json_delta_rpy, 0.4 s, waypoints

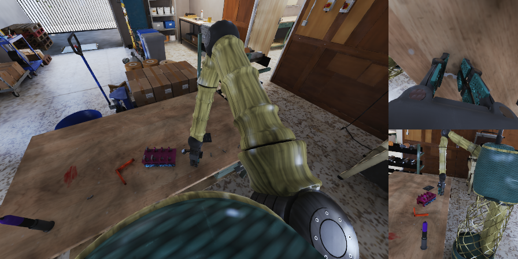R 523 -247 786, 0 1 -100, 70 -71 -1, 30. Base. Head -27 47. Camera 122 -37 1605, 61 -31 -73, -45 -89 0

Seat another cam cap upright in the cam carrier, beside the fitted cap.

{"arm": {"position": {"x": 12.8, "y": 14.8, "z": 107.0}, "rotation": {"roll": 23.5, "pitch": 0.0, "yaw": 11.1}, "grip": 0.24}}
